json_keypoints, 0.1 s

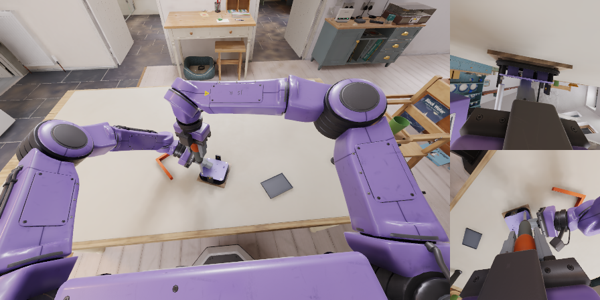R 457 63 207, 0 0 -100, 49 87 0, 37. L 490 34 50, -31 -83 -46, 94 -35 0, 0. Base. Camera 123 -6 653, 59 -5 -80, -8 -100 0
{"right": {"points": [457.0, 63.3, 326.8, 443.2, 38.2, 206.8, 471.1, 87.8, 206.7]}, "left": {"points": [527.4, 133.4, 105.7, 499.4, 30.3, 50.2, 480.7, 37.3, 50.1]}, "base": [0.0, 0.0, 0.000]}

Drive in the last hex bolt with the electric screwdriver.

{"right": {"points": [457.4, 64.9, 323.1, 452.5, 55.9, 203.2, 462.3, 73.3, 203.1]}, "left": {"points": [527.2, 133.2, 103.3, 499.2, 30.5, 47.0, 480.5, 37.5, 47.0]}, "base": [0.2, 0.0, 0.000]}
